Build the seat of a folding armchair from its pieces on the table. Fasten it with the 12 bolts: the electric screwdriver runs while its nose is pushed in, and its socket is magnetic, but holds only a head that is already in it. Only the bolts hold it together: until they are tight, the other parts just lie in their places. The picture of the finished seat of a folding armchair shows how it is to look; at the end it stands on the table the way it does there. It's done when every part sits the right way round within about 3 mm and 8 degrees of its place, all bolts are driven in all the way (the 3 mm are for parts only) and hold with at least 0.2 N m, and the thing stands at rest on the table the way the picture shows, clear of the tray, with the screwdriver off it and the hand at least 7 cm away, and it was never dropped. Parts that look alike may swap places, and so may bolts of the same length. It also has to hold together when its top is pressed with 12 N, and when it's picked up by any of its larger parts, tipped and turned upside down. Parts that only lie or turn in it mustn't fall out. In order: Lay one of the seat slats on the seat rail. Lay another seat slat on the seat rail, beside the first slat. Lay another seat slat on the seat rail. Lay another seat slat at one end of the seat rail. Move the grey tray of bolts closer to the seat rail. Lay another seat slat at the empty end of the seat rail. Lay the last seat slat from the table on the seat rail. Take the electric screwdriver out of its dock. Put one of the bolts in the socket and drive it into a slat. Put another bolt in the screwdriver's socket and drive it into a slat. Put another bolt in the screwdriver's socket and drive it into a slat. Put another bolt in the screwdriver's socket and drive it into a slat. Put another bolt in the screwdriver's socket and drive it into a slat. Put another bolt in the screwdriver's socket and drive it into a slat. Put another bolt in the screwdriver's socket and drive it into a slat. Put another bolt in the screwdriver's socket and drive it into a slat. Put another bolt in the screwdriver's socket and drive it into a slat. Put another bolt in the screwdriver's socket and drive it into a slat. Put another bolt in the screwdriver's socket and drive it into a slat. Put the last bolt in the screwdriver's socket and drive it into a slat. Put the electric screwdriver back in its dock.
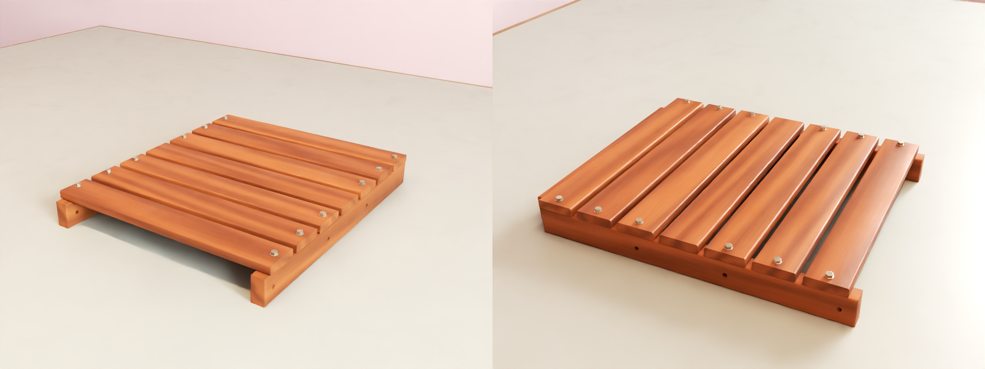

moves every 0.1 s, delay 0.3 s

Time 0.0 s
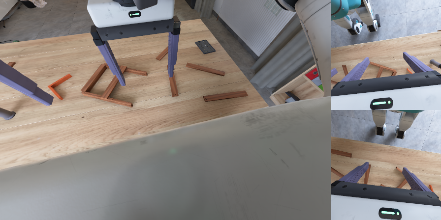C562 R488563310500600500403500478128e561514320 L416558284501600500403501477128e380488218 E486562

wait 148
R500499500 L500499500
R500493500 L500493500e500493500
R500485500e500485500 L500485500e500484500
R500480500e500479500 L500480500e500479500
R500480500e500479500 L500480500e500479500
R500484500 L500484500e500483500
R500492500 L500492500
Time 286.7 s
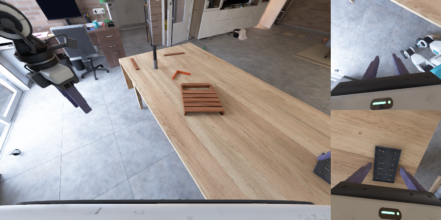C550 R693640277500600500556500417108e638540236 L424582323499600500587501451050e375521266 E500550

R500503500
R500502500500500500496
hold
R500501500
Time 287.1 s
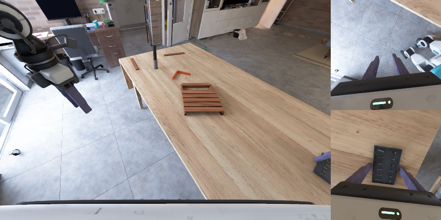C550 R693642277500600500556500417111e638541238 L424582323499600500587501451050e375521266 E500550

R500501500500500500506
hold
hold
hold
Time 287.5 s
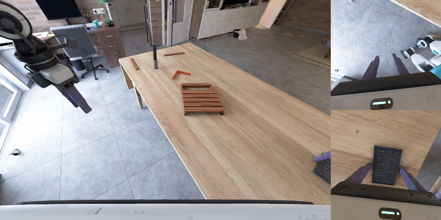C550 R693643277500600500556500417109e638541239 L424582323499600500587501451050e375521266 E500550

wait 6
R500500500500500500497
hold
hold
hold
R500500500500500500497
hold
R500500500500500500497
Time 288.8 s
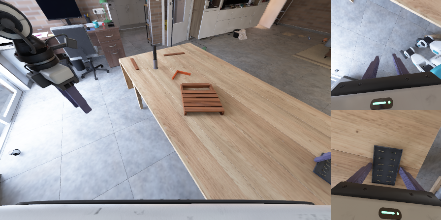C550 R693643277500600500556500417104e638541239 L424582323499600500587501451050e375521266 E500550

hold
R500500499500500500497
hold
R500500499500500499497
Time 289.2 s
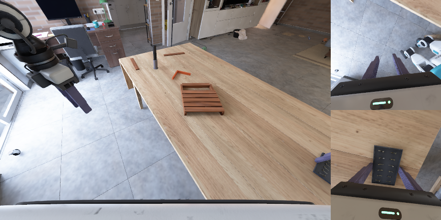C550 R693643277500600500556500417098e638541239 L424582323499600500587501451050e375521266 E500550

hold
R500500499500500500500
hold
hold
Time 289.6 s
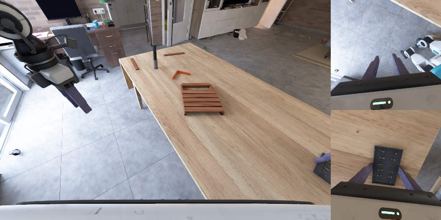C550 R693643277500600501556500417096e638541238 L424582323499600500587501451050e375521266 E500550

hold
hold
R500500499500500500490
R500500499500500500490
R500500499500500500490
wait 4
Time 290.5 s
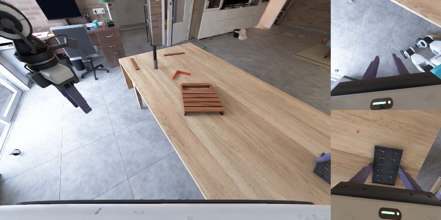C550 R693643277500600501556500417096e638541237 L424582323499600500587501451050e375521266 E500550

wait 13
R500495499
R500487499
R498478501
R493470503500499501500
R483474505500496501500
R472485507501492500500
